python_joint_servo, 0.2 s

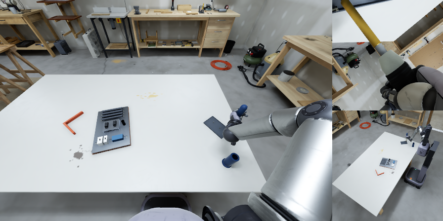R joints 127 39 -2 111 8 73 -117, 512 -435 906, 26 -96 -8, 95 28 -18, 0, tips 14 55 98, 17 60 105, 4 32 101, -11 49 102. Torso joints 738. Base. Head 0 50. Camera 129 -3 1407, 65 0 -76, 0 -100 0
arm.servo_j([2.216, 0.676, -0.033, 1.944, 0.134, 1.281, -2.042])
arm.gripper.move(0.000)
arm.move_thumb(0.014, 0.055, 0.098)
arm.move_index(0.017, 0.060, 0.105)
arm.move_middle(0.004, 0.032, 0.101)
arm.move_ring(-0.011, 0.049, 0.102)
torso.move(0.738)
base.move(0.000, 0.000, 0.000)
head.move(-0.001, 0.866)

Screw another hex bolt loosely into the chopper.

arm.servo_j([2.208, 0.678, -0.028, 1.938, 0.134, 1.279, -2.040])
arm.move_thumb(0.017, 0.068, 0.090)
arm.move_index(0.017, 0.054, 0.104)
arm.move_middle(0.005, 0.027, 0.099)
